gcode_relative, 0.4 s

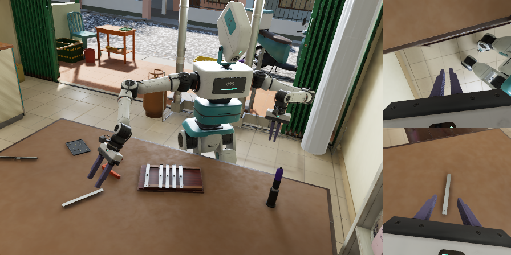R 415 -765 839, 20 -54 -82, -94 -35 0, 66. L 348 216 908, 0 0 -100, -71 -71 0, 15. Base. Camera 1542 -795 1703, -82 35 -46, 34 93 9

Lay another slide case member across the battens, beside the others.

T1 G91 G1 X3.5 Y-9.4 Z-20.3 A0.0 B0.0 C0.0 S57.8
